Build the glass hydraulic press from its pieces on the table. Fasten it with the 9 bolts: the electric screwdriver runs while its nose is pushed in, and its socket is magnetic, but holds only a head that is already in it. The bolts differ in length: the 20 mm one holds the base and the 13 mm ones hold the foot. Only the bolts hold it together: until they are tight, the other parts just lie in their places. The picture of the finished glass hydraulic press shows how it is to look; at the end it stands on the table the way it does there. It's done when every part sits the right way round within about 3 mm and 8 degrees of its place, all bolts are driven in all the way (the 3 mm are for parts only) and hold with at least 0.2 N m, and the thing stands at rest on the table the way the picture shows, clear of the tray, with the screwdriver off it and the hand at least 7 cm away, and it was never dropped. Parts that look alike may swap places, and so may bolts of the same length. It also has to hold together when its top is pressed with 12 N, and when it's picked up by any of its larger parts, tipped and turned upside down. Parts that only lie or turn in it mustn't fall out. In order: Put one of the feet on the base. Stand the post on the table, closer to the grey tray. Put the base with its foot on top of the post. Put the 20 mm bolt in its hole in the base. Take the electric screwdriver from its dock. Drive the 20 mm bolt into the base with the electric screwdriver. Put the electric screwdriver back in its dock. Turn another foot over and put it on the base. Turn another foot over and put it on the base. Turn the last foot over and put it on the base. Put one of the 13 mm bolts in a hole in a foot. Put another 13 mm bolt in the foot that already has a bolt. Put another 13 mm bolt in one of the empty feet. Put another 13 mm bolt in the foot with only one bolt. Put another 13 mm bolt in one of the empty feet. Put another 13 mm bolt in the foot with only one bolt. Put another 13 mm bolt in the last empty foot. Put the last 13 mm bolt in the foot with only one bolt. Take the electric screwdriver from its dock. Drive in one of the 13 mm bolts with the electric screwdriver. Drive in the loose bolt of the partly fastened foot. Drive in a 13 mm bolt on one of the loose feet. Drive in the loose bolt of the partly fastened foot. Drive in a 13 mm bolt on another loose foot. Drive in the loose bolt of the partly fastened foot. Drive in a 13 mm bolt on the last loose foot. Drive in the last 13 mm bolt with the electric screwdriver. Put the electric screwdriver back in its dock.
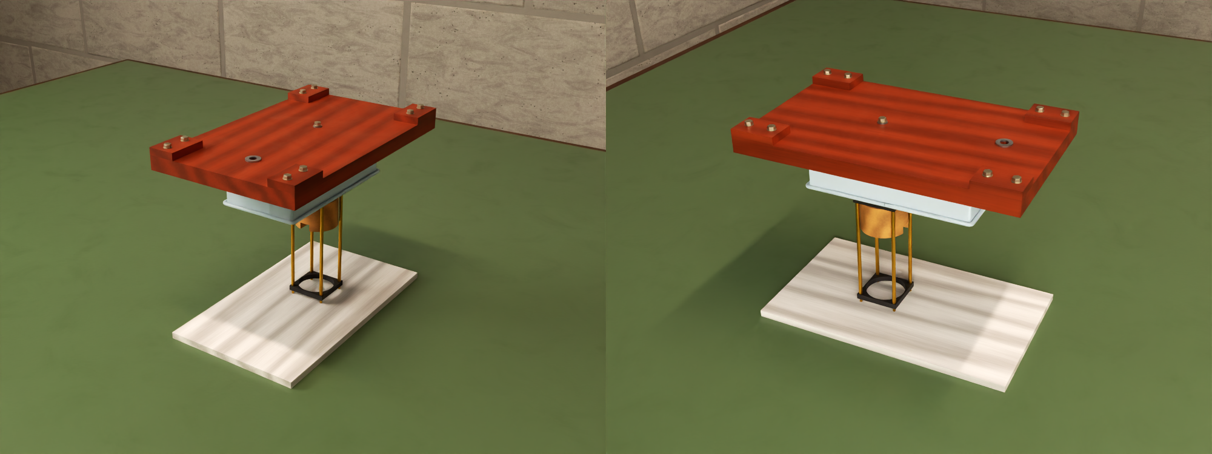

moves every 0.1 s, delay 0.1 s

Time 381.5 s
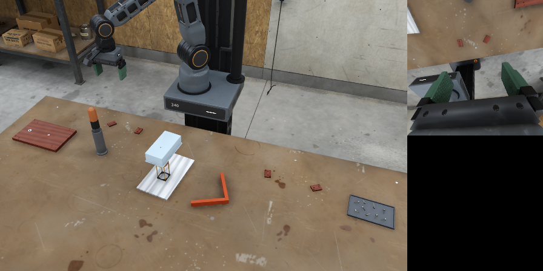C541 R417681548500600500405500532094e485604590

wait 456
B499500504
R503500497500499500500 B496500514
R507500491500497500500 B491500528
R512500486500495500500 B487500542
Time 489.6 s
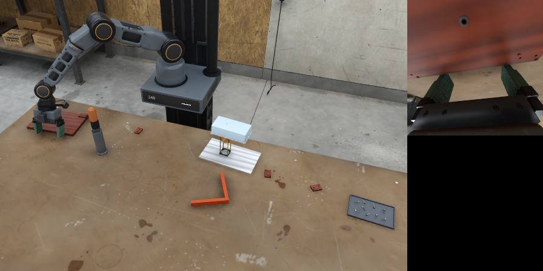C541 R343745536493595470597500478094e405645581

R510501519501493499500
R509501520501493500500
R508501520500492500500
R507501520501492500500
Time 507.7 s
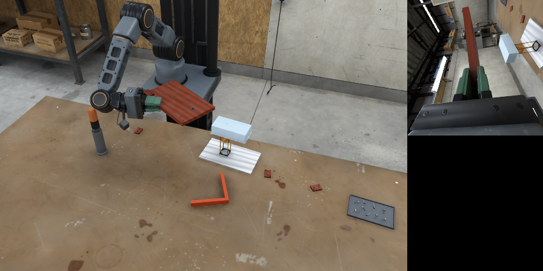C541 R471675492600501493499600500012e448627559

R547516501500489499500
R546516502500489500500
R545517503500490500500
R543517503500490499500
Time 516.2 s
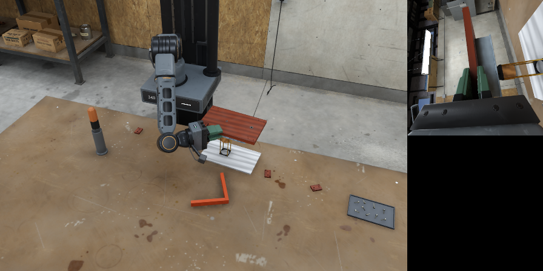C541 R522707495594500533500600500012e471649541

hold
hold
hold
hold
hold
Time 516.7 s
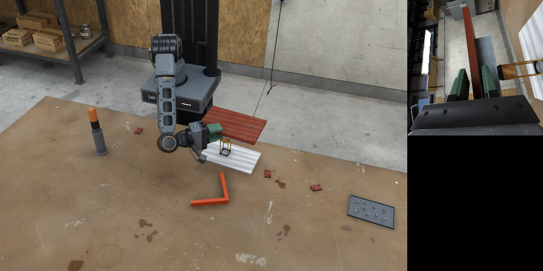C541 R522707495594500533500600500027e471649541

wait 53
R499500500
R495500498
R490500496
R485500494
R480500493
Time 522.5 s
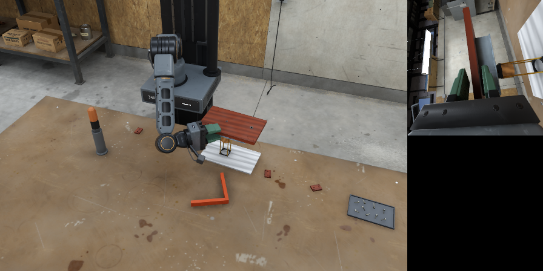C541 R520707494594500533500600500027e470650540

R477500492
R476498492
R479487493500501500500
R482475495500502500500
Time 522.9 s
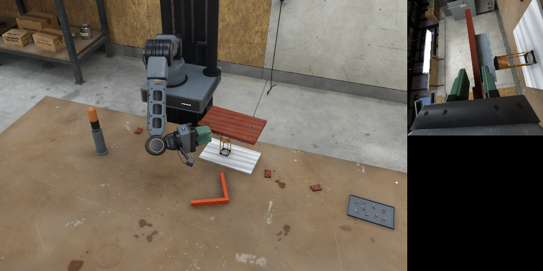C541 R511706491594500533500600500027e465652539

R488465500499504500500
R493462505500504500500
R498462512500504500500
R502465517500503500500
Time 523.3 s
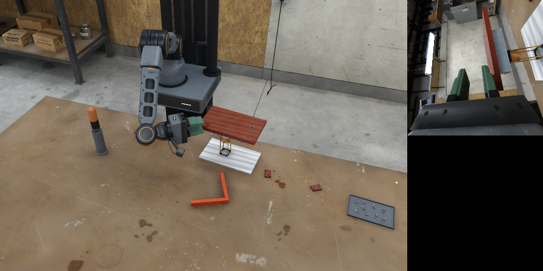C541 R505693491596500529500600500027e462643544

R505469521500503500500
R507473522500503499500
R508478520500503499500
R507483516
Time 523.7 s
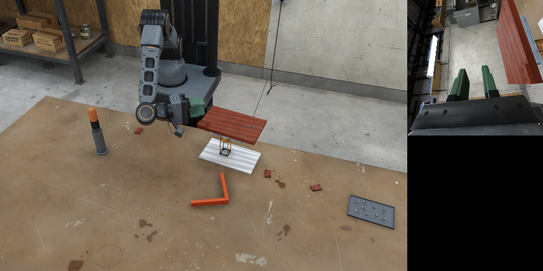C541 R507680499597500524500600500027e463629554

R504491509
R501497503500500500500
hold
hold
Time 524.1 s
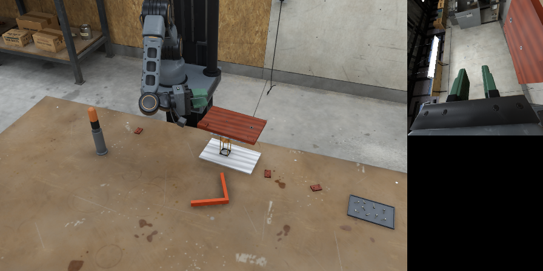C541 R509675503598500522500600500027e464624559

hold
R499500500 B499500497
R496500499500501500500 B498500490
R490500498500502500500 B496500480
R484500496500504500500 B493500470
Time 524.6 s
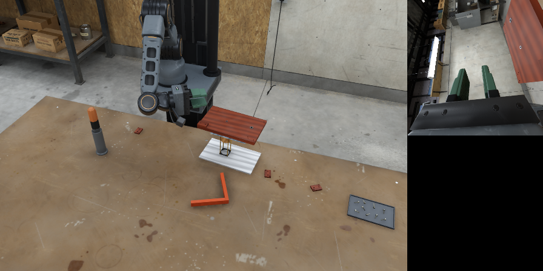C541 R507675503598500521500600500027e463624560

R482500496500504500500 B491500461
R482499497500504500500 B489500453
R483500497500504500500 B488501446
R484500499500504500500 B487501440
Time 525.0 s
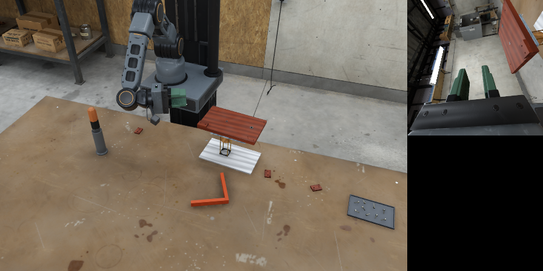C541 R488675502600500505500600500027e454624565

R485500500500503500500 B485501434
R487500500500503500500 B483501429
R489500501 B482501424
R489500502500502500500 B482501421
